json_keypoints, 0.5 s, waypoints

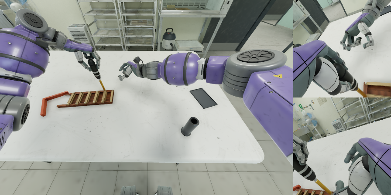R 630 154 905, -9 87 -49, 99 11 0, 28, tips 16 17 107, 16 77 107, 6 43 74, -10 40 66. L 621 268 956, -2 -11 -99, -58 81 -8, 22, tips 15 -25 125, 23 -62 125, 6 -61 126, -10 -43 56. Base. Head 0 50. Camera 183 0 1236, 64 0 -77, 0 -100 0
{"right": {"points": [641.0, 50.1, 963.0, 605.8, 151.7, 904.5, 653.8, 156.9, 904.6], "thumb": [16.2, 16.9, 106.6], "index": [16.3, 77.2, 107.4], "middle": [6.5, 43.2, 74.4], "ring": [-9.8, 40.5, 66.0]}, "left": {"points": [623.2, 280.4, 1074.9, 608.7, 284.5, 954.1, 633.1, 250.8, 957.2], "thumb": [15.5, -24.9, 124.6], "index": [23.1, -62.3, 125.1], "middle": [5.6, -60.9, 125.5], "ring": [-9.8, -43.1, 55.6]}, "base": [0.0, 0.0, 0.000], "head": [0.000, 0.873]}

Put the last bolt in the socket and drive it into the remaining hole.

{"right": {"points": [640.9, 49.9, 963.3, 605.6, 151.5, 904.8, 653.9, 156.7, 905.0], "thumb": [16.3, 16.9, 106.6], "index": [16.2, 76.9, 107.2], "middle": [5.7, 43.2, 74.3], "ring": [-9.8, 39.8, 65.4]}, "left": {"points": [623.2, 280.4, 1074.9, 613.1, 278.4, 954.6, 628.8, 256.7, 956.6], "thumb": [16.8, -46.8, 118.5], "index": [21.4, -51.3, 121.2], "middle": [6.0, -50.8, 121.4], "ring": [-9.8, -43.1, 55.7]}, "base": [0.0, 0.1, 0.000]}
